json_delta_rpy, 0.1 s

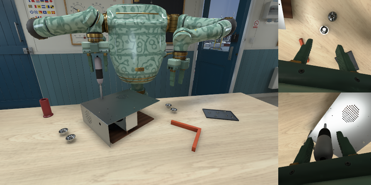R 346 -222 255, -1 0 -100, 5 100 0, 54. L 369 158 176, -4 -2 -100, -47 88 0, 54. Base. Camera 981 -118 364, -93 12 -35, 14 99 -1

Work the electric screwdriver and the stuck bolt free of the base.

{"right": {"position": {"x": -1.0, "y": -0.2, "z": -0.5}, "grip": 0.41}}
